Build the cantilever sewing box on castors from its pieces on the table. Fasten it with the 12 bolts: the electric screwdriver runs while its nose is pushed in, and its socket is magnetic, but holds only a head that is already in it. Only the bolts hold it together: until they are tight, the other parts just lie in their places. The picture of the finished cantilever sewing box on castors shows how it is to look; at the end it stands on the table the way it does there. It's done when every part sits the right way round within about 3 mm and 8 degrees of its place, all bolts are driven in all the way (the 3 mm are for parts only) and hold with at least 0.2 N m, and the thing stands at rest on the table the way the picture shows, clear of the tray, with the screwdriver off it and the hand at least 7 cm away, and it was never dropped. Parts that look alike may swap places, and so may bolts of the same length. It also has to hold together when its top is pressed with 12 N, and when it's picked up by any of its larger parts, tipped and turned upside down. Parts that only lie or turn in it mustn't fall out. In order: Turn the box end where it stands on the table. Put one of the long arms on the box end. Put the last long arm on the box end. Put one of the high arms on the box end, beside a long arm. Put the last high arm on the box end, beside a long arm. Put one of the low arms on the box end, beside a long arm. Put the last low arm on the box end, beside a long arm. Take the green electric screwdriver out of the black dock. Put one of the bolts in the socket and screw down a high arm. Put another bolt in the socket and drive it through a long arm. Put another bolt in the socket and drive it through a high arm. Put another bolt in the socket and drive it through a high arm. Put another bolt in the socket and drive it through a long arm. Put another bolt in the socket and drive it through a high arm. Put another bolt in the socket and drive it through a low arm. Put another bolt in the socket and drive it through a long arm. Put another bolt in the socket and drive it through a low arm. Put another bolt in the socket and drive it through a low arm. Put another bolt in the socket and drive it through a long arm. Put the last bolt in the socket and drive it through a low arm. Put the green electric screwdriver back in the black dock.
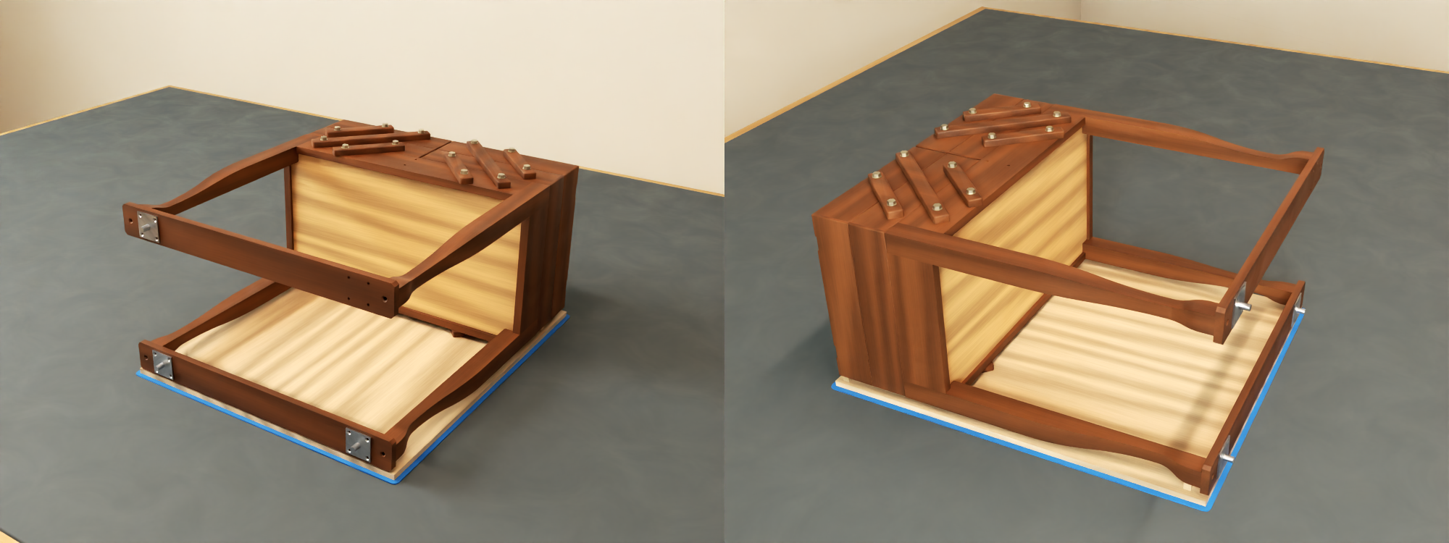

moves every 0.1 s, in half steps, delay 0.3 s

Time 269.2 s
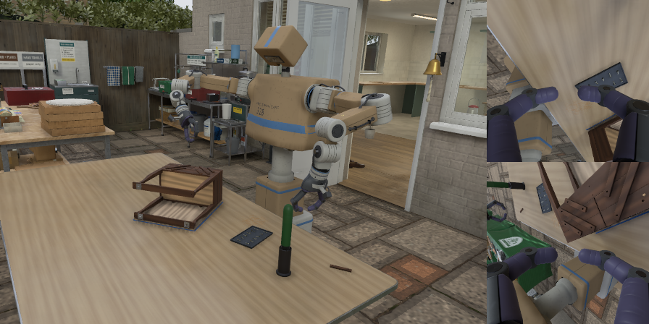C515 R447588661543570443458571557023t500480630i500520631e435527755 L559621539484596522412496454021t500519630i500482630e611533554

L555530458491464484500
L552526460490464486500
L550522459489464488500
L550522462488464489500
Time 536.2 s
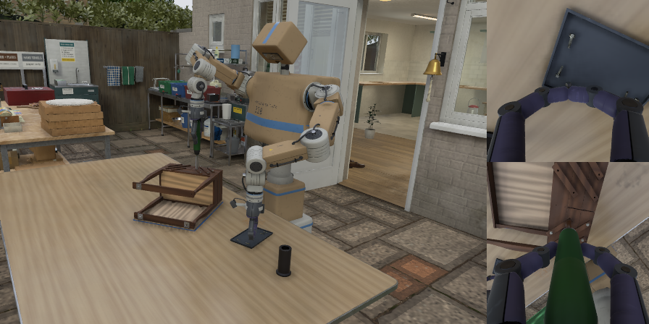C515 R452585641499600501517499599022t500482645i500521646e447497693 L514653552500600497518503598000t500507629i500495630e562563548

hold
hold
hold
hold
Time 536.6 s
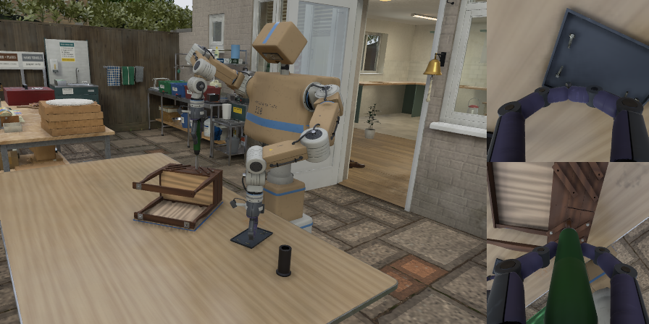C515 R452585641499600501517499599022t500482645i500521646e447497693 L514653552500600497518503598000t500507629i500495630e562563548

hold
hold
hold
hold
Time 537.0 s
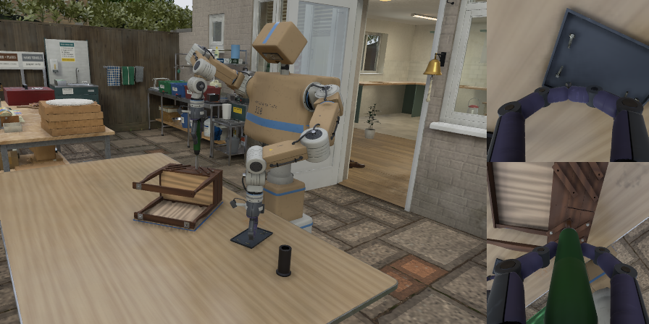C515 R452585641499600501517499599022t500482645i500521646e447497693 L514653552500600497518503598000t500507629i500495630e562563548

hold
hold
hold
R501516506 L501494503
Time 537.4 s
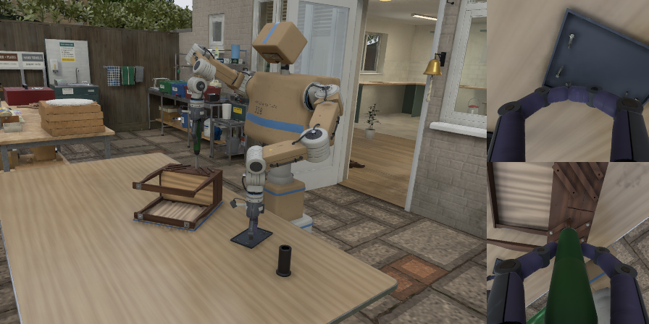C515 R452585641499600501517499599022t500482645i500521646e447497693 L514653552500600497518503598000t500507629i500495630e562563548

R503514507500498500500 L501486503
R503510507 L499478502502502501500
R503508507500498500500 L501474503503508502500
R503504507500498500500 L501474506506512506500
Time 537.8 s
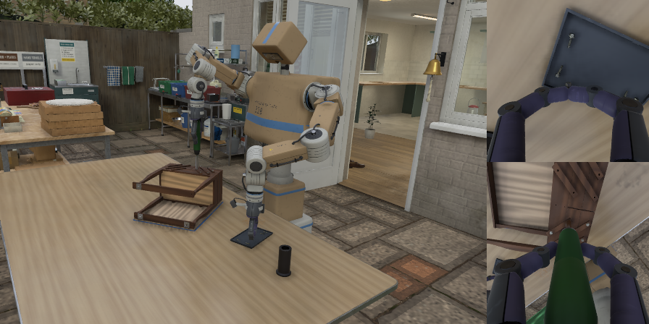C515 R452585641499600501517499599022t500482645i500521646e447497693 L514652552500600497518503598000t500507629i500495630e562563548

R503502507 L497478512509516508500
R502498508499498502500 L495482518511518509500
R502494508499496502500 L493484522513520509500i500505496
R502488508497496501500 L493486522512520510500
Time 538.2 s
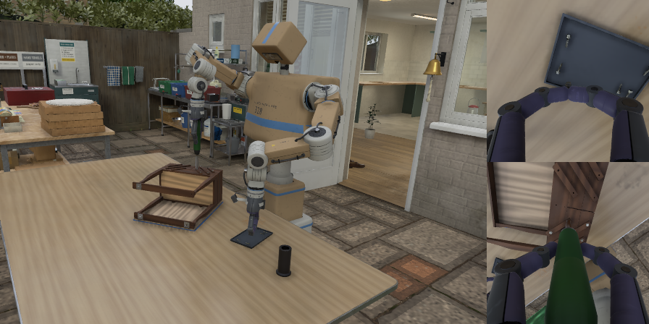C515 R452584642499600500516500599022t500481645i500521646e447497693 L513648553497600500524501597000t500507629i500495630e564561546

R503478507497494501500 L492488523512520510500
R506468506496492502500t500527486 L494488524510520511500
R513460506492486504500i500459477 L494486524510518511500
R521468504490482505500 L494484524511518512500
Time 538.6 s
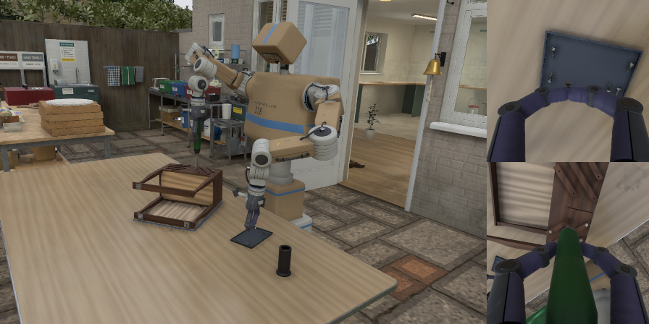C515 R452582642498600499513501599023t500481645i500521646e447495695 L511645557490599511540494592000t500507629i500495630e568560545

R531484501487478506500 L494486524511518512500
R538498496483474508500 L494488524510518514500
R544502495483470508500 L491488525508520513500
R545502494480468508500 L491486525508520513500
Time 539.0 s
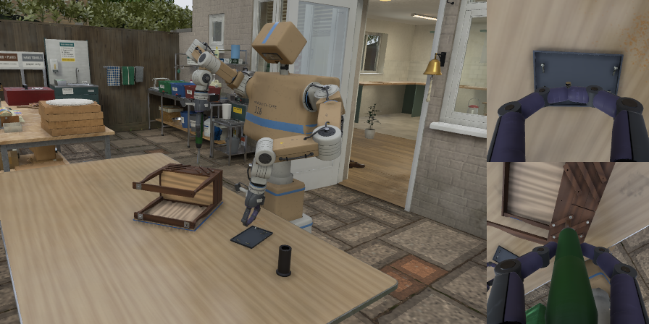C515 R456577642495599491500509600023t500481645i500521646e447491700 L510642562484597519552492585000t500507629i500495630e572559544

R543502492480468508500 L492486523510518514500
R540504493480468508500 L492488523509516515500
R540504493480468508500 L495488523507518514500
R539508492480468508500 L494488524507518514500
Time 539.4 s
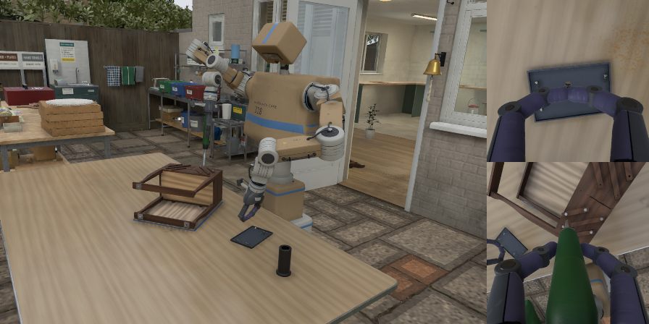C515 R465578640492597476477521595023t500481645i500521646e447492702 L507640567478593528564492576000t500507629i500495630e574560544

R534514491480468508500e493512496 L494486524509518515500
R531518489480468508500 L492488523508516517500
R531520489480468508500 L492488523508516517500
R533522490480468508500 L492486523508516517500
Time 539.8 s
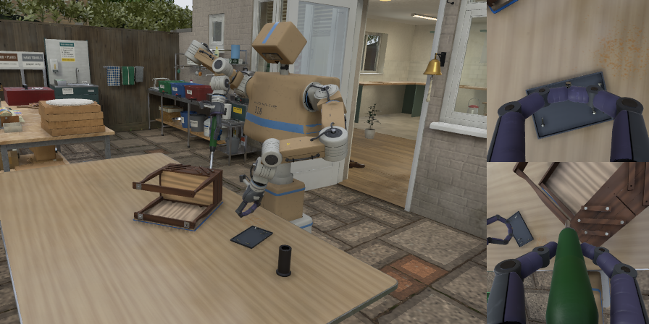C515 R473580637493592461455532583023t500481645i500521646e445493701 L506638572472589536574495567000t500507629i500495630e576560543

R532522492480470508500 L495484523506516516500
R530524491480468508500 L494486524505516518500
R530524486482468510500 L494486524507516519500
R532526480480468508500 L494486524507516519500
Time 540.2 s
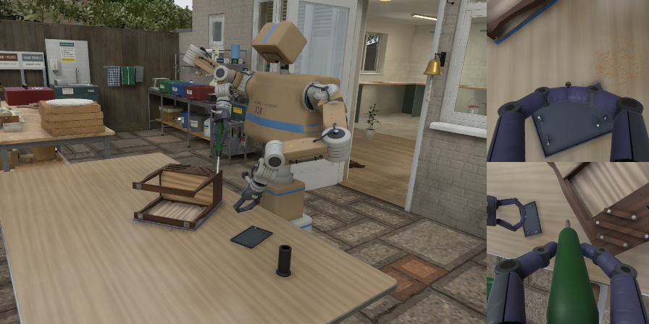C515 R479585634498585448436539566023t500481645i500521646e443499699 L504635576467583544582502558000t500507629i500495630e579561544

R533526476480470508500t500527487 L492488523507514519500
R534528474480470508500 L492490523505514518500
R536530471480468508500 L493488522503514517500
R531530468481470507500e483590511 L494486520503510514500
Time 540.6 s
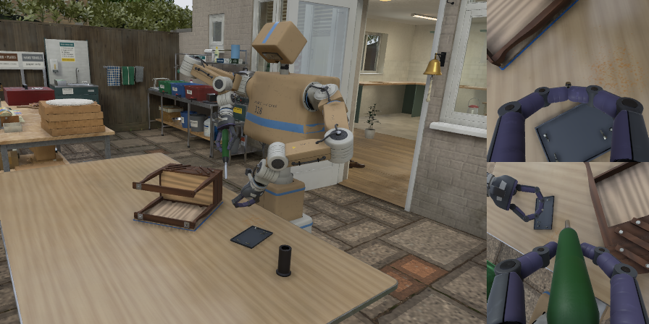C515 R486591629506577437420542544023t500481645i500521646e438512697 L502633581462576552587510549000t500507629i500495630e581562544

R527534465484476506500 L496486521503506509500e498500499
R522532467490484505500 L497484519502504504500
R515520474 L495482516501502503500
R509516487 L500492514
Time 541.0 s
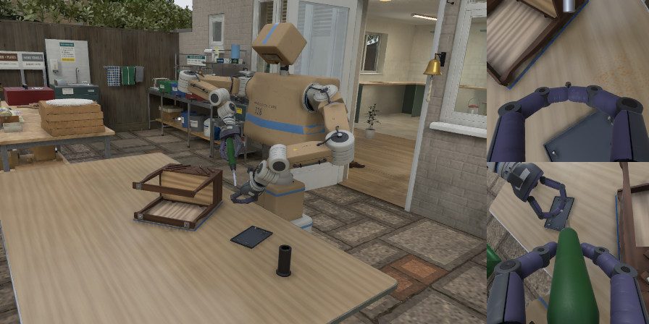C515 R493598621516570430411541521023t500481645i500521646e436530697 L501631585459571557589518542000t500506629i500495629e582563544

R503504495
R502498501498500499500
L501498503
hold
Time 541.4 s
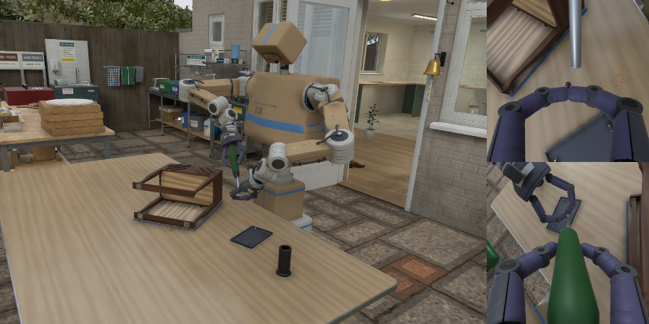C515 R495602617517568429410540517023t500481645i500521646e436536695 L500629587459571557589519542000t500506629i500495629e581562544

hold
R501496503
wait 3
L501496506
L502498511
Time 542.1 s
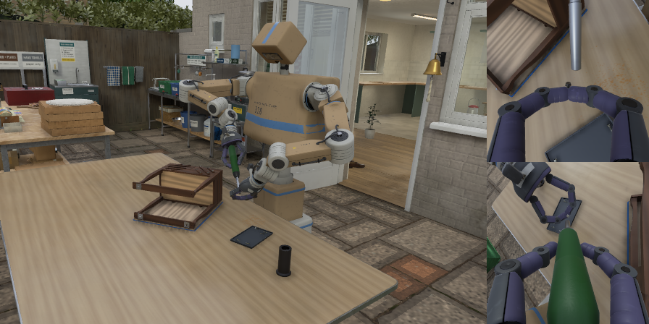C515 R495602617517568429410541517023t500481645i500521646e436537695 L500629587459571557589518542000t500506629i500495629e581562544

L505498515
L505498518
L506496516
L504494512
L501492510
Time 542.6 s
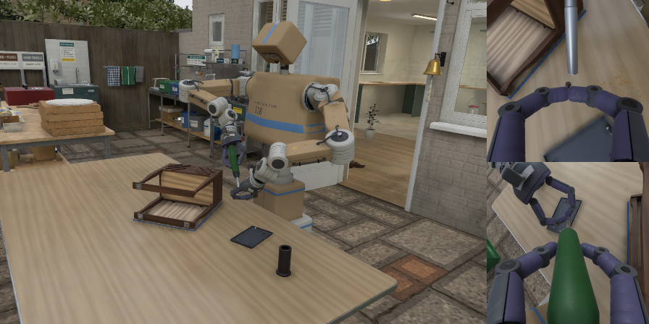C515 R495602617517568429410541517023t500481645i500521646e436537695 L500629589459571557589518542000t500506629i500495629e582563544

L500492507
L500492507
hold
L499494504
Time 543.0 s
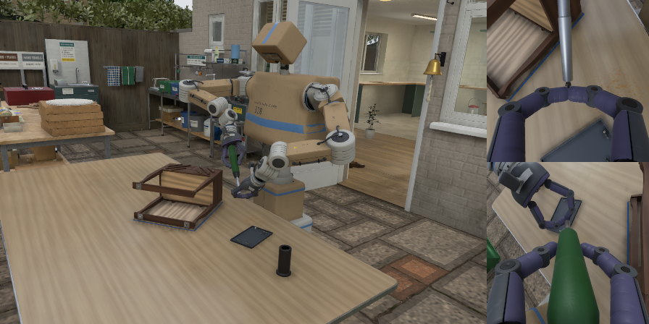C515 R495602617517568429410541517023t500481645i500521646e436537695 L501629591459571557589518542000t500506629i500495629e582563544

hold
hold
hold
hold
hold
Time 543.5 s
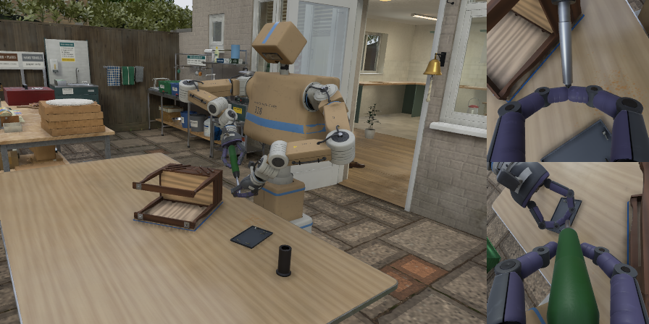C515 R495602617517568429410541517023t500482645i500521646e436537695 L501628591459571557589518542000t500506629i500495629e582563544

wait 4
R501496503501504496500
R499496502502510489500 L499496504
R500496500504518483500 L501496506
R502496501505522477500
R501498503508526474500
R501498503508526474500
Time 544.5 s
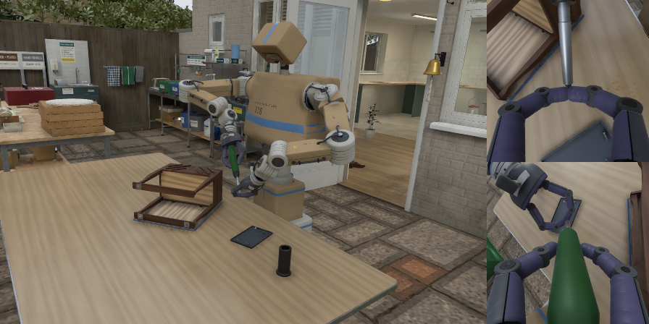C515 R495602617517568429413545522023t500482645i500521646e436537696 L501628592459571557589518542000t500506629i500495629e582563544

R501496503508528474500
R499496502508526474500i500459476
R499494502506526473500
R501496503506528473500
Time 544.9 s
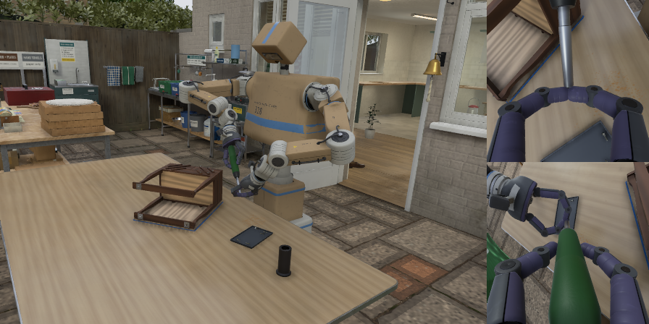C515 R495602617517569429431559541023t500482645i500521646e437538695 L501628592459571557589518542000t500506629i500495630e582563544

R502496504508528474500
R502496504508526474500
R501494503508526474500e499498502 L501496503t500498499i500503499
R499496502508526474500
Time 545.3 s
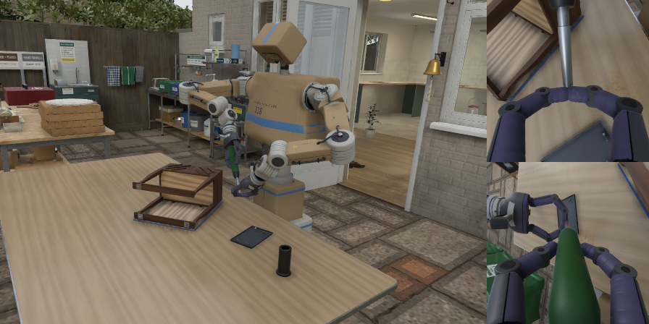C515 R495602616516569430453568556023t500482645i500521646e437539695 L501628592459571557589518542000t500506629i500496629e582563544

R501496503506526473500t500526487 L499496504
R501496503507528471500
R501494503506526473500
R502494501508526474500e499498497
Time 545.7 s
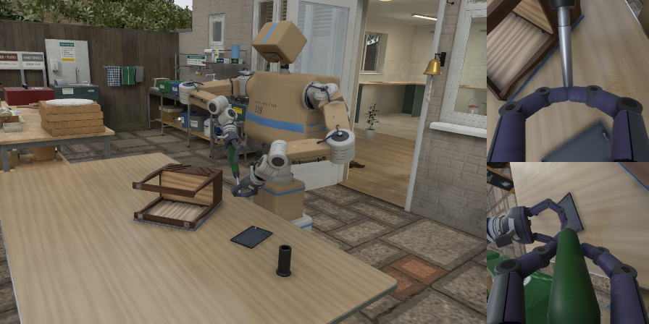C515 R494602616517570431478571567023t500482645i500521646e437540695 L501628592459571557589518542000t500506629i500496629e582562544

R501496503508526474500
R501496503508526474500
R501496503506526473500 Li500503498
R501496503506524476500
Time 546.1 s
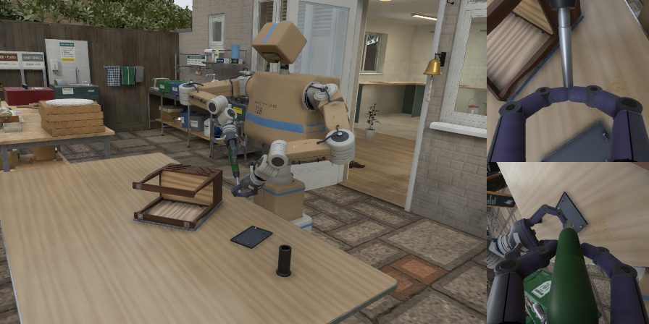C515 R494602616517571431505569572023t500482645i500521646e437540695 L501628592459571557589518542000t500506629i500496629e582563544

R501496503505518482500
R501496503502512489500
R501496503499500502500
R501496503496490509500
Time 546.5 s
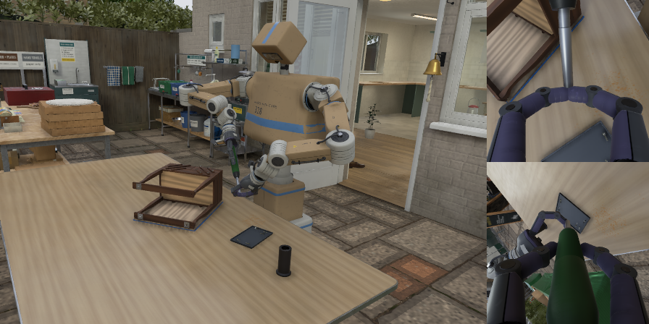C515 R494602616518571432529562573023t500482645i500521646e437541696 L501628592459571557589518542000t500506629i500496629e582563544

R502496504496486514500 L499496504
R501496506497488512500
R502496504497492508500
R501496503
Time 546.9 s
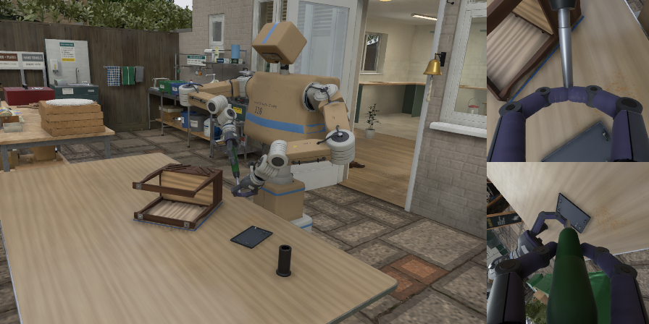C515 R494602616518571431523565573023t500482645i500521646e437541696 L501628592459571557589518542000t500506629i500496629e582563544

L502496504
hold
hold
hold
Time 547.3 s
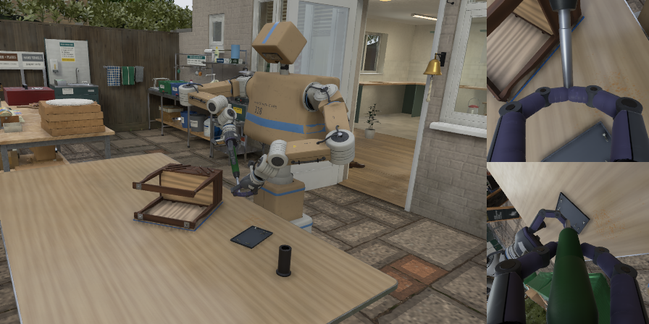C515 R494602616518571431519566573023t500482645i500521646e437541696 L501627592459571557589518542000t500506629i500496629e582563544

hold
hold
hold
hold
hold
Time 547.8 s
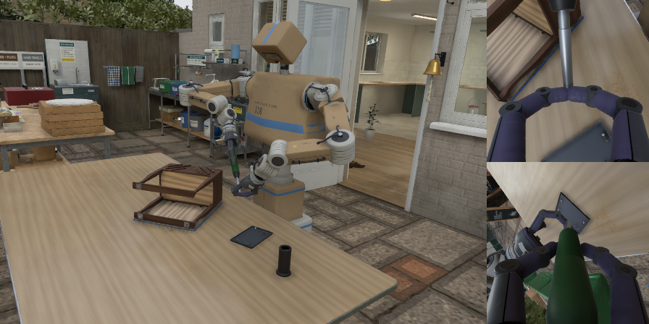C515 R494602616518571431519566573023t500482645i500521646e437541696 L501627592459571557589518542000t500506629i500496629e582563544

hold
hold
hold
hold
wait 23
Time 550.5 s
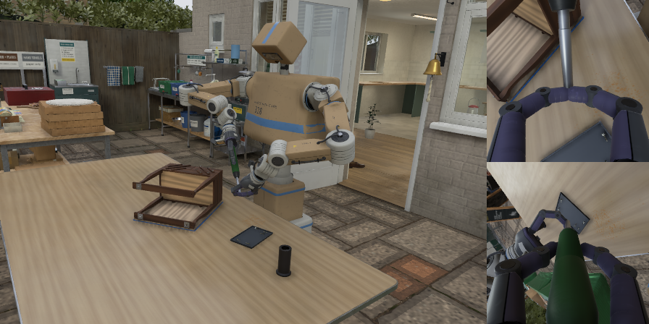C515 R494602616518571431519566573023t500482645i500521646e437541696 L501627592459571557589518542000t500506629i500496629e582563544

hold
L501498503i500502499
Lt500500499i500501500
Lt500502500i500498500
Lt500505500i500495500
Lt500508501i500491501
Lt500506501i500492501
Ri500458476 Lt500503501
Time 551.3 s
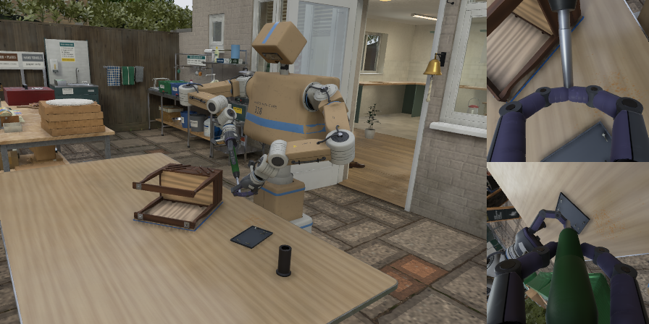C515 R494602616518571431519566573023t500482645i500521646e437541696 L501627592459571557589518542000t500507629i500496629e582563544

hold
L502500497499502502500
R498492506 L508506484495506504500
R498488511 L513510480486516507500
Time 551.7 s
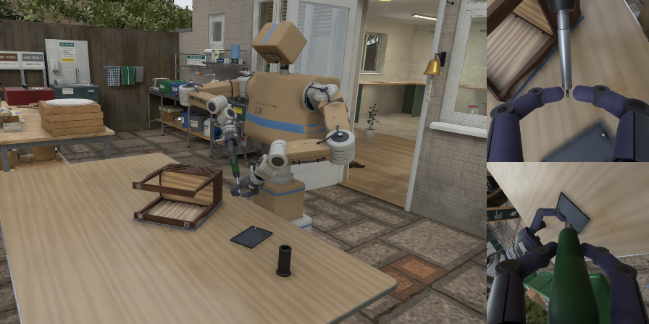C515 R494602616518571431519566573023t500482645i500521646e437541696 L501627592459571557589518542010t500514630i500487630e582563544

R498486513 L516508487474530514500
R497480519 L516508494465542517500
R492472526502500501500 L515510495461548520500
R480464530506500502500e491450518 L518512495461550520500
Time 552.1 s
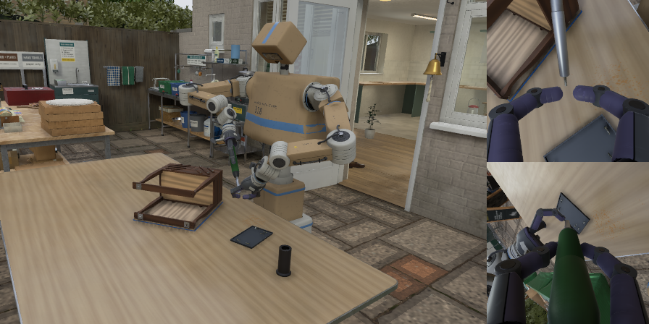C515 R494601617518571431519566573023t500482645i500521646e436540697 L502629589460573556591525533011t500514630i500487630e582561544

R470458528509502504500 L518512490462550518500
R456450526514502504500 L522512488463552516500
R445444526518502505500 L522512485464554515500
R436436528523502505500 L521514483465556513500
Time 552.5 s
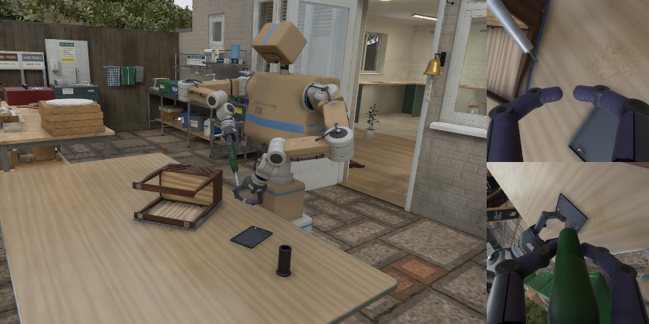C515 R491596622517572433518564574023t500482645i500521646e434531700 L506632587467581548591541492011t500514630i500487630e580559543

R433434530524502506500 L521516483466556511500
R429440532527502506500 L521516483467556510500
R422452535531502508500e512438525 L522516485468558508500
R418464537532502509500 L522516485470560506500
